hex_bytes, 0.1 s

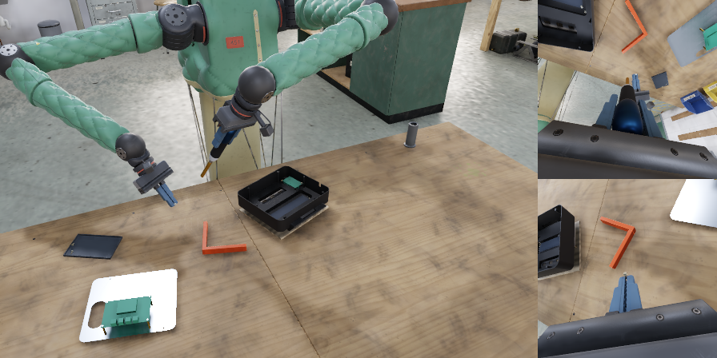R -320 809 1054, 53 80 -28, -67 20 -72, 2. L -137 564 999, -48 85 24, -69 -19 -70, 34. Camera 913, -1 57 82, 100 2 0

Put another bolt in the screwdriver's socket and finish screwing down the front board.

86D76E81F8108786D6FFE7F08068B7800800800FFB
